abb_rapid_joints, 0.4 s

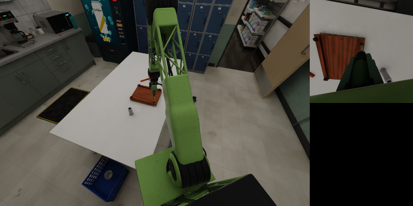R joints 7 48 118 0 14 99, 751 -79 182, -1 0 -100, -96 27 1, 27. Torso joints 807. Base. Head -19 50. Camera 13 169 964, 61 -21 -77, -33 -94 0
MoveAbsJ [6.6,47.6,118.5,0.1,14.1,99.2], vmax, fine, tool0;
g_MoveTo 27.0;
Set_torso [807.3];
Set_base [0.0,0.0,0.0];
Set_head [-19.2,49.9];

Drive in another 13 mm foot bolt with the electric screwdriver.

MoveAbsJ [6.4,48.1,118.1,0.2,13.9,99.4], vmax, fine, tool0;
g_MoveTo 0.2;
Set_head [-19.1,50.0];
